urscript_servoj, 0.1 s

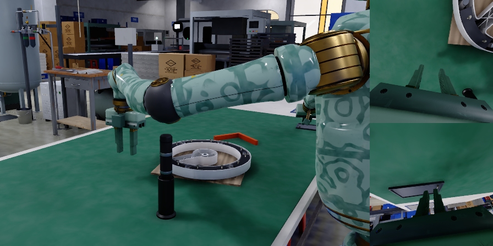R joints 58 73 -71 88 49 -73 -67, 529 -612 41, 39 -58 -71, 83 56 0, 12. L joints 79 39 -62 64 108 -117 -9, 612 340 97, -1 1 -100, -93 -36 1, 38. Torso joints 259. Base. Camera -173 842 417, 71 -66 -25, -68 -73 1
servoj([1.0198, 1.2688, -1.2328, 1.5287, 0.8581, -1.2656, -1.1631]) # right
rq_move(227) # right
servoj([1.3852, 0.6744, -1.0888, 1.1254, 1.8876, -2.0411, -0.1542]) # left
rq_move(168) # left
set_torso([0.259])
set_base([0.000, 0.000, 0.0000])

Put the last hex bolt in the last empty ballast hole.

servoj([1.0221, 1.2619, -1.2319, 1.5147, 0.8575, -1.2598, -1.1719]) # right
servoj([1.3853, 0.6739, -1.0888, 1.1244, 1.8875, -2.0411, -0.1548]) # left
